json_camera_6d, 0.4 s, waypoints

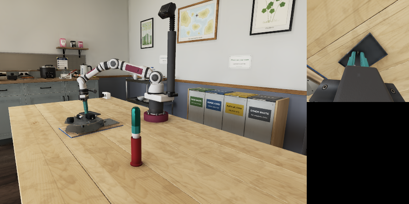R -501 77 1457, 6 98 20, -3 -19 98, 14. Camera 377, 1 -98 -19
{"arm": {"position": [-0.501, 0.077, 1.457], "rotation": [-0.998, 0.066, -0.017, -0.030, -0.194, 0.980], "gripper": 0.014}}

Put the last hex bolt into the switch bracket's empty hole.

{"arm": {"position": [-0.501, 0.080, 1.458], "rotation": [-0.998, 0.065, -0.017, -0.029, -0.194, 0.981], "gripper": 0.009}}
